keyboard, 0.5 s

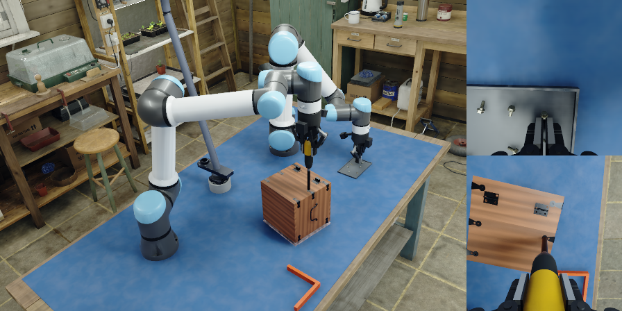R 180 799 1252, -1 100 0, 75 1 -66, 29. L 472 1155 1687, 0 100 0, 66 0 75, 2. Camera 1183, -5 54 84, 100 10 0

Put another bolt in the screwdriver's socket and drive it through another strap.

R> d1 f10 w1 x10 L> x2
